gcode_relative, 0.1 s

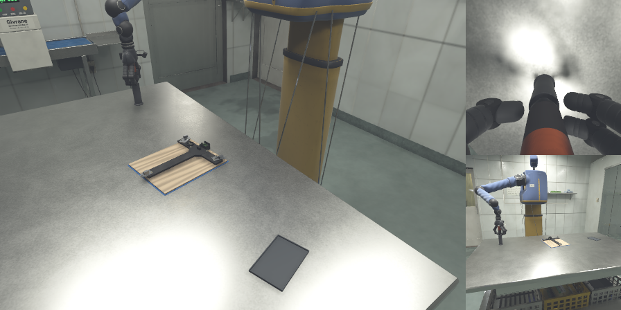R 606 -500 116, -2 0 -100, 59 81 -1, 43, tips 0 -33 158, 15 32 160, -15 32 160. Base. Camera 1057 1067 669, -47 -70 -54, -83 56 0

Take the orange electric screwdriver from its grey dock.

G91 G1 X0.0 Y0.0 Z0.0 A0.0 B0.0 C0.0 S43.9
